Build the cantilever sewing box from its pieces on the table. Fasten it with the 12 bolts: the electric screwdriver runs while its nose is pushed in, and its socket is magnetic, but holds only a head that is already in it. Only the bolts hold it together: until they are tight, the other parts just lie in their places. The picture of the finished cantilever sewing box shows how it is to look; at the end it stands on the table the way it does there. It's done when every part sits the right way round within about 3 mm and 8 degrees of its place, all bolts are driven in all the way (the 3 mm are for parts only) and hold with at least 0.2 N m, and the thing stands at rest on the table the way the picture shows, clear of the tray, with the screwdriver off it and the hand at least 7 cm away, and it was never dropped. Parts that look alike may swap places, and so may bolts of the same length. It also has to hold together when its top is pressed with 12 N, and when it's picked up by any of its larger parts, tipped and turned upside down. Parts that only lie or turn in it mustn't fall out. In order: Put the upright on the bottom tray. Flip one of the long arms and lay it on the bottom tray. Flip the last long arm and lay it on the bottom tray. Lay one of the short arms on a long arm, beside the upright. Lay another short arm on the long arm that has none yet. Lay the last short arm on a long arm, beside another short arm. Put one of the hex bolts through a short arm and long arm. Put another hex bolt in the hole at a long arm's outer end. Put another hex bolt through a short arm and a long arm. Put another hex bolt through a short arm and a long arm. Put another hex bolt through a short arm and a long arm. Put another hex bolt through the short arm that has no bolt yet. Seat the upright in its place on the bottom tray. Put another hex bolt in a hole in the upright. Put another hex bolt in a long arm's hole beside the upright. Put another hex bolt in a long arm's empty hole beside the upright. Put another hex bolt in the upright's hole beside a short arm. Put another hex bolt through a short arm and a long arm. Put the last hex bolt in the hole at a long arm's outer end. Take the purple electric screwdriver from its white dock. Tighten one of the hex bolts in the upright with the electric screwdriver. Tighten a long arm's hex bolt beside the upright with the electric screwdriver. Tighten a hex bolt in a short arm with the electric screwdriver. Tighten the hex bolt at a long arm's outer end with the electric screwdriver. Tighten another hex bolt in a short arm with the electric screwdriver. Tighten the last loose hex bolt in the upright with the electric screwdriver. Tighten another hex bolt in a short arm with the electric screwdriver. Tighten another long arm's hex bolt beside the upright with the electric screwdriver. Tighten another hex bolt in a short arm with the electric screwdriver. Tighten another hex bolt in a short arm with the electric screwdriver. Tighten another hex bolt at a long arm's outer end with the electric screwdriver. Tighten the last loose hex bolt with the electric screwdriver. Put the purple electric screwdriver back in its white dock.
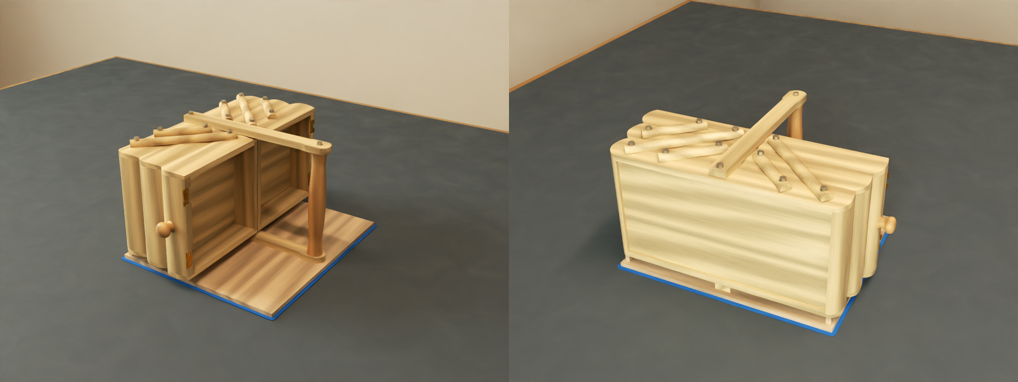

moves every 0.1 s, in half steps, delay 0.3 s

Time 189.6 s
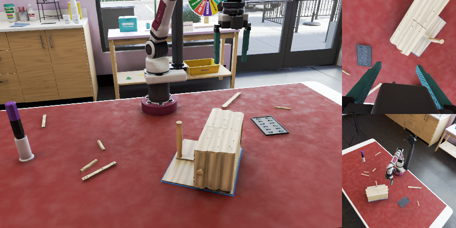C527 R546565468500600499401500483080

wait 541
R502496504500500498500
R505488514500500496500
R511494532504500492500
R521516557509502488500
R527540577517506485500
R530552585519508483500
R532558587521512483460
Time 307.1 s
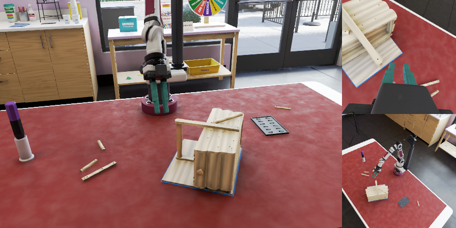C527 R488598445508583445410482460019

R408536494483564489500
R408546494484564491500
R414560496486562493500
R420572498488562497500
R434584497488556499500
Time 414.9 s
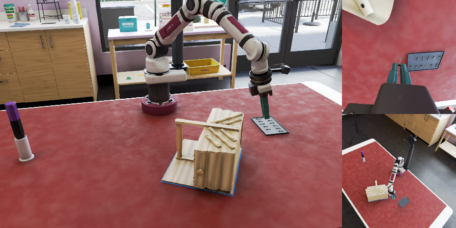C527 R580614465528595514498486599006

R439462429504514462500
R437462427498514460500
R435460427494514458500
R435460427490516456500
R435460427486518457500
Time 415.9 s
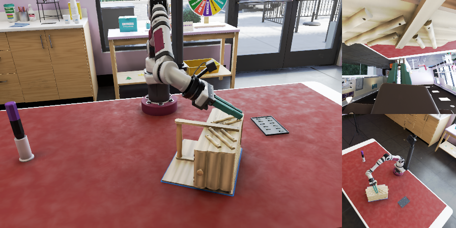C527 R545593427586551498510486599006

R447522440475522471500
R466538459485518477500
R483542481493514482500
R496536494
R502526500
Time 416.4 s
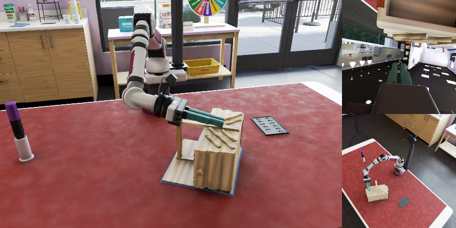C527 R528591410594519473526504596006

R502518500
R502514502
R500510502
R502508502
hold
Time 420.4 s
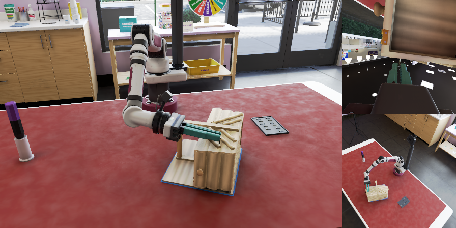C527 R527599409594514469531504595006

R500504500
hold
R500504500
R500504498502502500500
R500506498502504500500
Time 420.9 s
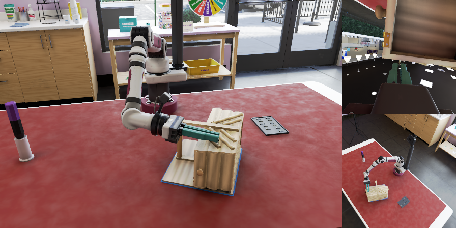C527 R526600409594512470530504595006

R500506500
R500506500
R500506500
R500504500
R500504500
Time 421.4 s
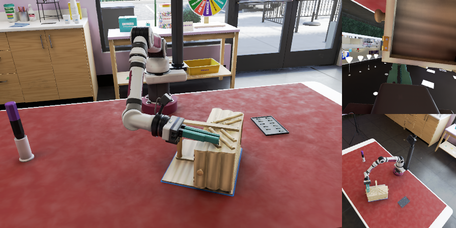C527 R527601409594512468532504595006

R500504500
hold
R500502500
hold
hold
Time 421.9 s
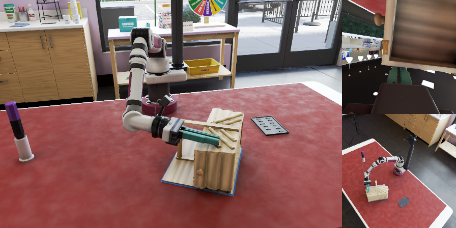C527 R527602409594512468532504595006

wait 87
R500500500500500500514
R500500500500500500507
hold
hold
hold
hold
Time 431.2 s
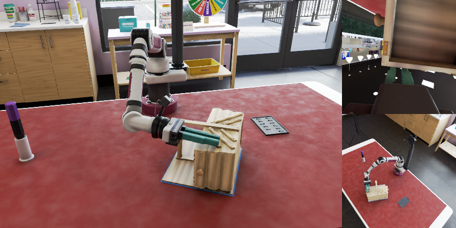C527 R527603409594512468532503595019

R500492500498500502500
R498478502492498506500
R500460510483494513500
R511446520471486525500
R528450537463478534500
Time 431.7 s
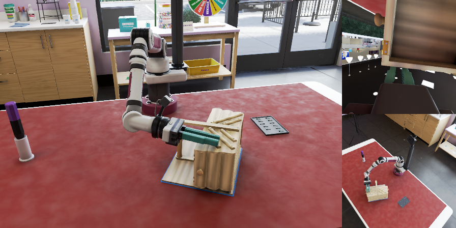C527 R526602409594512468532504595013

R547468556460470540500
R555490570460464540500
R559506573462460540500
R557514572464456538500
R557520568464454536500
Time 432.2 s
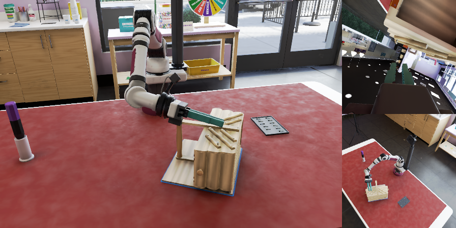C527 R532591416593527476514534593013

R555522566461452534500
R553522566461452530500
R551522566463450528500
R549522566463450526500
R549520564463448524500
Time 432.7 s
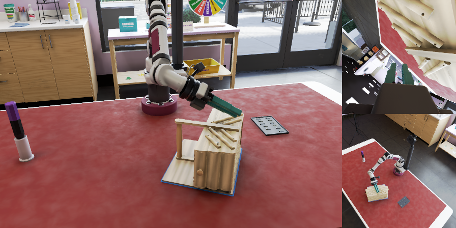C527 R547594434585552496466561571013

R549522562463448522500
R549522558465446520500
R547520556465446516500
R547518556465446514500
R545520556465446514500
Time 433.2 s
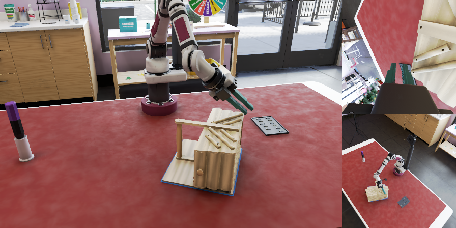C527 R560600452570571509429567524013

R545520556467444513500
R545518556466442511500
R545518556466442509500
R543518556468442509500
R542522554470442507500
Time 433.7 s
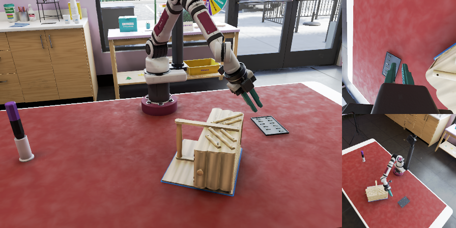C527 R572606467553583515424555466013

R542530550470442507500
R538540548470442507500
R536550544472440507500
R532560537474440509500
R527572529474440509500
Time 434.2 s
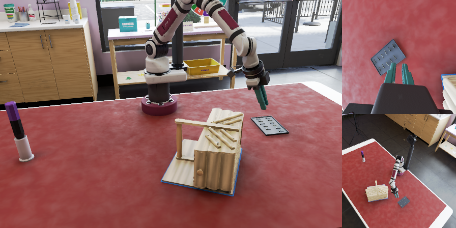C527 R583612481539591513452532418013

R519574523474444509500
R511570514478450509500
R502558506484462507500
R500544500490478502500
R500528500496490500500
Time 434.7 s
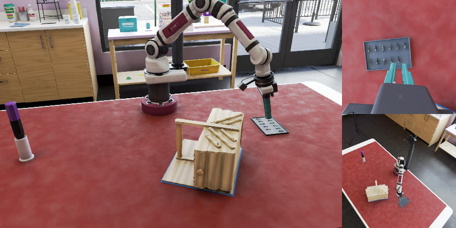C527 R591628490525597507500507400013

R500516498
R500508498
hold
R500502500
hold
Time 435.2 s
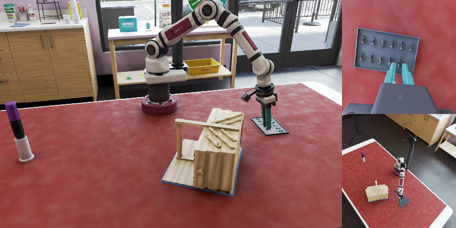C527 R591639491520598504520500402013

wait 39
R500504500
R498508500
R498510500
R498508500498498500500
R498506500
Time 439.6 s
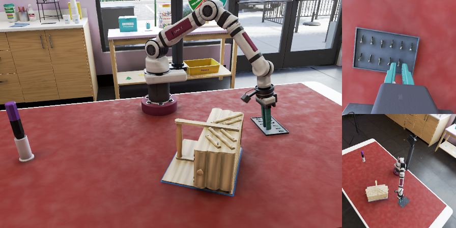C527 R591640491521598504520500402013

R500504500500500500487
hold
hold
hold
hold
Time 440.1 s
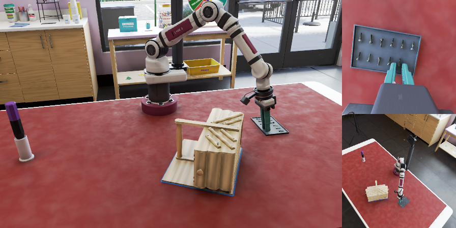C527 R590642491521598503521499402013

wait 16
R500498500
R500482498496496502500
R498462494492490502500
R491440484486480505500
R483430473480474509500
R468428455475472515500
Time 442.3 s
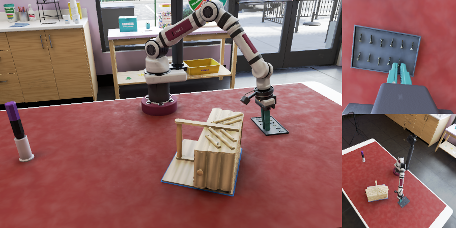C527 R591640491520598503521498402006

R455434438471474517500
R447444424471478521500
R444454416469480525500
R442458414469482527500
R440460415469482529500
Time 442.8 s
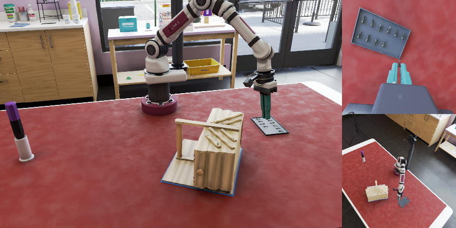C527 R584623482513598488542484411006

R442462414469484531500
R444462414469486533500
R442462414469488533500
R444462414469488533500
R444462414470490535500
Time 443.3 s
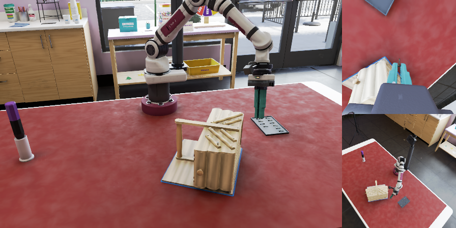C527 R570612460495593464561475425006

R446460414470490537500
R444458414470492537500
R444460416470494537500
R442462414470494537500
R444466414470496537500
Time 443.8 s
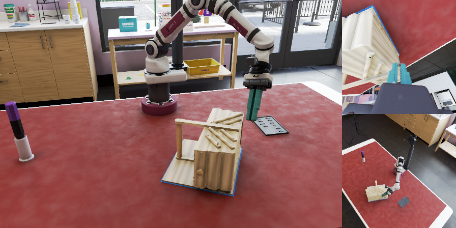C527 R556602438474576441575478438006

R446476416472498535500
R449488422476498535500
R461506442481496531500
R476522465489496525500
R489526484495496514500
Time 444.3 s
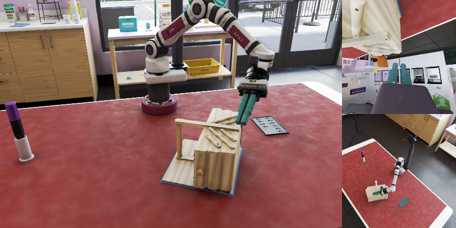C527 R542593417457548424583489445006

R496522494
R500516500
R500512502
R500510502
R500508500
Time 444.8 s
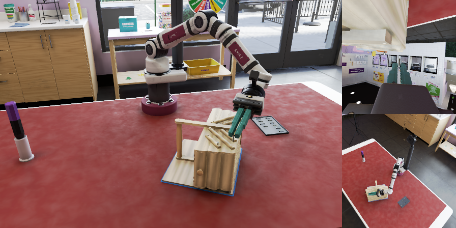C527 R537597408451533419586499448006

hold
R498502500
hold
hold
hold
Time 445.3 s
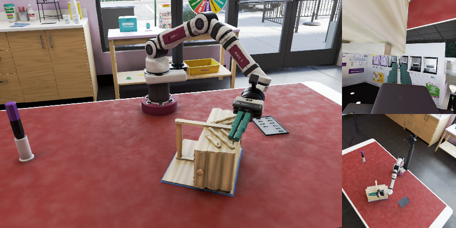C527 R537599408451533419586499448006

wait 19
R498502500498502500500
R498504500
R498504500
hold
R500504500
R500506500
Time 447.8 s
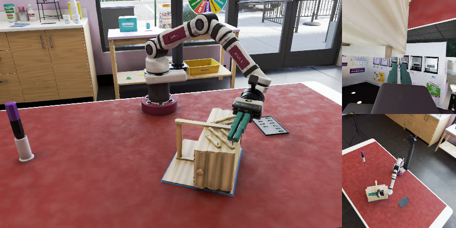C527 R536600408451532419585498447006

R500506500500502500500
R500506500
R500506500
R500506500
R500504500
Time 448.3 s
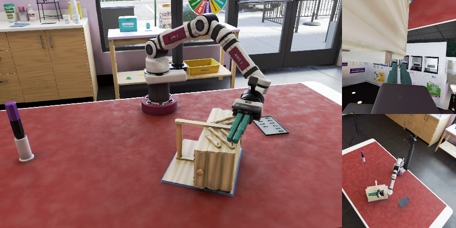C527 R536601408450532419585498447006

R500504500
hold
R500502500
R500502500
hold
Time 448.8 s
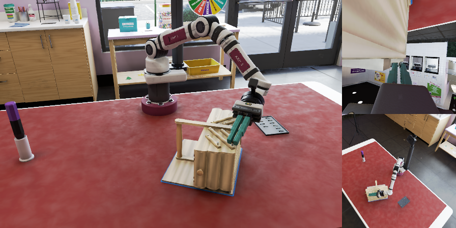C527 R536602408450532420585498447006

hold
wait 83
R500500500500500500514
R500500500500500500507
hold
hold
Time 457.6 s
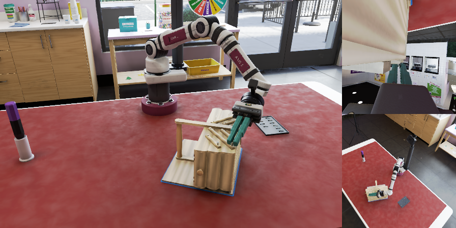C527 R536603408450532420585498447006

hold
R502486502500502496500
R506468506500504492500
R515452523501506480500
R526446541503506468500
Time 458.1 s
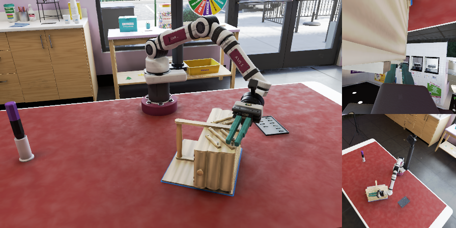C527 R536603408450532420585498447013

R541462564508506464500
R550490582516504463500
R556516590522504465500
R558530588524506465500
R558536588524508465500
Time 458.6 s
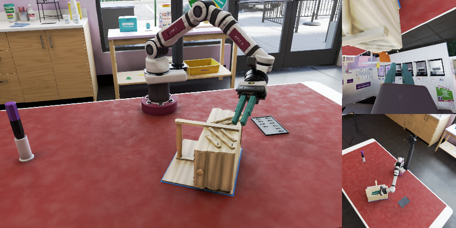C527 R543592419456547423580481443013

R556536590524508465500
R556538590527508467500
R554538590527510467500
R554538592527512467500
R556538594529514469500
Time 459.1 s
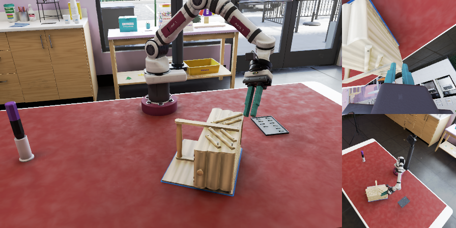C527 R557600442471572437569470434013

R556538592529516471500
R558538592529516471500
R556540592529516471500
R554540592529518473500
R554542590529520475500
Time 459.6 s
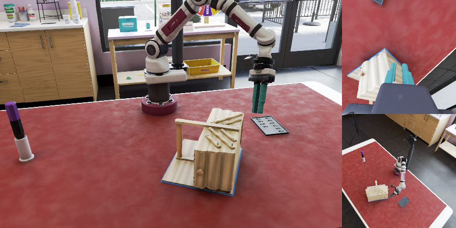C527 R571609465487590458552470420013

R554548588531522479500
R550560580531524481500
R543574568531526485500
R530576549528526489500
R517570527522526491500
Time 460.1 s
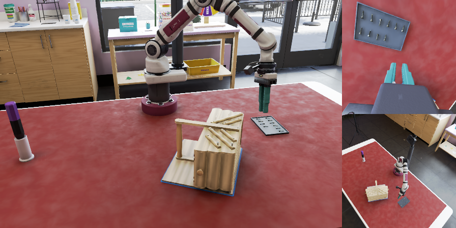C527 R584620488502598482531483407013

R509554512514518493500
R502538506508510498500
R500522504
R498514502
hold
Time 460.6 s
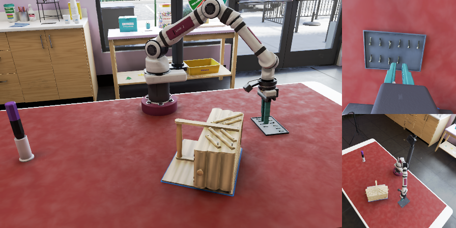C527 R590637497507600499511498401013

R500502500
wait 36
R500502500
R500506500
R498508500
R498508500502498498500
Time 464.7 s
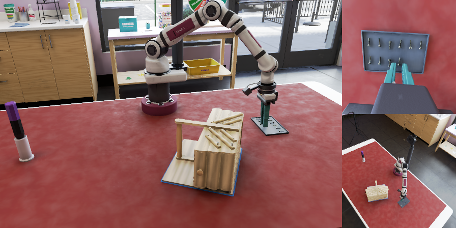C527 R590639497507600500510499401013

R498508498
R498506498
R500504500500500500487
hold
R500502500
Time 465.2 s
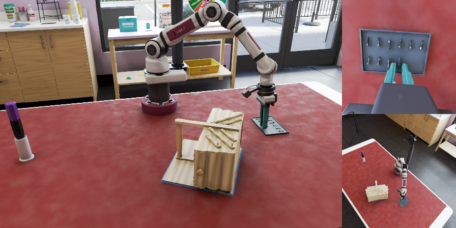C527 R590641497508600501511500401013

hold
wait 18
R500496500498498500500
R500478500496494502500
R498454496492486504500
R491432482484474509500
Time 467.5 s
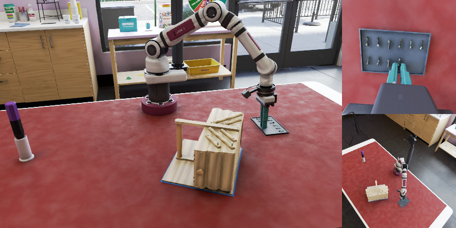C527 R589642497508600501511500401006

R478422465477466515500
R465424443473466521500
R453432426471470525500
R444442416471474529500
R442452412469476533500
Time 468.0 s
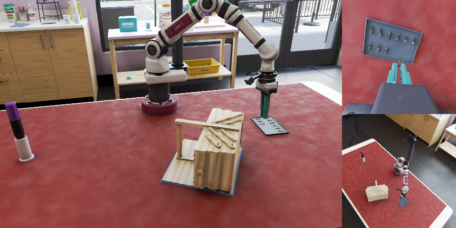C527 R586627492502599489531489406006

R440456411470478535500
R440456409470480537500
R442454408470484539500
R444454406470486541500
R446456406470488541500
